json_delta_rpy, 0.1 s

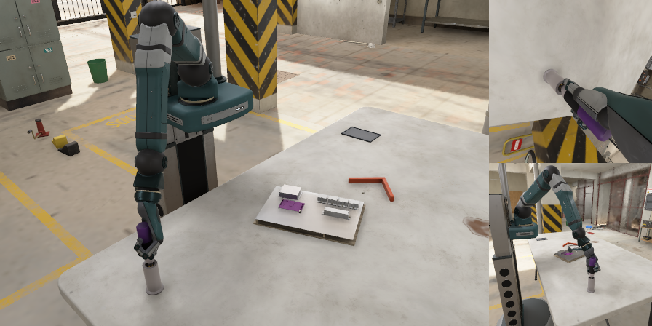R 404 -491 147, -4 -86 -51, 68 36 -64, 0, tips 72 92 78, 22 53 86, 5 44 73. Base. Camera 1188 -785 815, -66 58 -48, 67 74 -4

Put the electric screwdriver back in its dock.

{"arm": {"position": {"x": -0.1, "y": 0.3, "z": -2.5}}}
